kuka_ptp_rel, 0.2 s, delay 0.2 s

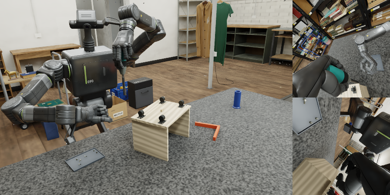R joints 72 46 -60 82 -42 81 10, 513 -114 168, 35 90 -27, -92 29 -25, 1, tips 18 35 107, 18 59 108, 7 44 73, -10 41 64, -21 39 59. L joints 131 13 -91 72 110 -71 13, 524 -55 401, 1 2 -100, -64 77 1, 29, tips 16 -20 124, 23 -64 126, 7 -64 125, -10 -43 56, -22 -42 51. Torso joints 208. Base. Camera 1336 -492 600, -77 53 -35, 57 82 -4

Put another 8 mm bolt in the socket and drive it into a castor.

R: PTP_REL {A1 1.98, A2 0.56, A3 -1.45, A4 2.44, A5 -7.93, A6 2.82, A7 -7.86}
R: GRIP(1.6)
R: SET_ring({ring_x 0.0, ring_y 0.0, ring_z 1.1})
L: PTP_REL {A1 -0.03, A2 -0.03, A3 0.01, A4 -0.07, A5 -0.01, A6 -0.02, A7 -0.03}
L: GRIP(14.2)
